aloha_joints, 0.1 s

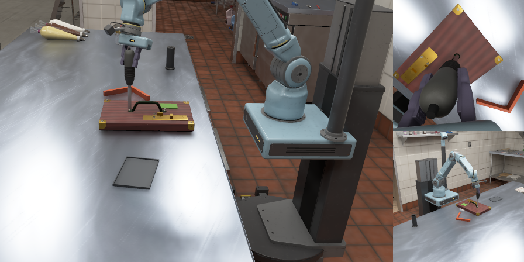R joints -13 33 -22 87 18 67 78, 642 45 202, 18 30 -94, 86 -51 0, 33. Torso joints 431. Base. Camera 579 1364 586, -13 -89 -43, -99 11 7
[-0.228, 0.583, -0.384, 1.522, 0.310, 1.178, 1.366, 0.47, 0.431, 0.000, 0.000, 0.000]

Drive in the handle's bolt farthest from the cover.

[-0.225, 0.589, -0.380, 1.526, 0.316, 1.177, 1.363, 0.00, 0.430, 0.000, 0.000, 0.000]
